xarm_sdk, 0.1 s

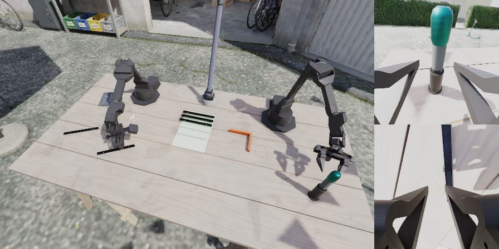R 553 -366 814, 1 0 -100, -88 -47 -1, 27. L 485 639 904, 95 -20 -25, -20 -98 1, 55. Camera 1066 196 1683, -64 -22 -73, -29 96 -3
right.set_servo_cartesian([552.6, -366.3, 814.3, -179.5, 0.0, -62.1])
right.set_gripper_position(342)
left.set_servo_cartesian([485.2, 638.7, 903.6, 178.5, -75.2, -10.1])
left.set_gripper_position(714)

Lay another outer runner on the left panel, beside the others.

right.set_servo_cartesian([564.5, -407.7, 814.3, -179.6, 0.1, -60.1])
left.set_servo_cartesian([485.2, 638.7, 903.6, 178.5, -75.2, -10.2])
